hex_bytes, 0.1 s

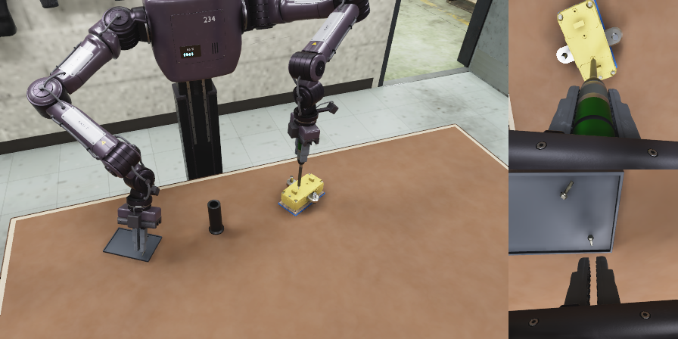R -336 932 750, -7 91 -41, 98 0 -17, 7. L 135 772 971, -3 100 -1, 31 0 -95, 29. Base. Camera 1736, -1 65 76, 100 1 0

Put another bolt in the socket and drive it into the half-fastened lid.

800800800800800800ECC8037FF81E800800800FFF800800800
